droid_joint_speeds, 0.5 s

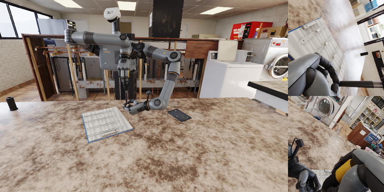R joints 104 14 -74 92 -118 86 -89, 407 221 1014, 4 3 -100, 98 18 5, 27, tips 17 27 123, 26 70 124, 6 69 123, -14 42 56. L joints 40 81 -92 91 2 63 156, 409 218 861, -53 -85 3, -72 46 53, 0, tips 17 -39 107, 24 -51 109, 6 -44 70, -13 -41 62. Torso joints 627. Base. Camera 1150 526 1245, -90 -23 -38, -26 97 2

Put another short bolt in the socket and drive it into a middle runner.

[0.01, -0.03, -0.01, -0.02, -0.01, 0.04, 0.07, 0.88, 0.000, 0.000, 0.000, 0.000, 0.000, 0.000, 0.000, 0.001, 0.002, 0.000, 0.000, 0.000, 0.00, 0.00, 0.00, 0.00, 0.00, 0.00, 0.00, 1.00, 0.000, 0.000, 0.000, 0.000, 0.000, 0.000, 0.000, 0.000, 0.000, 0.000, 0.000, 0.000, 0.000, 0.000, 0.000, 0.000]
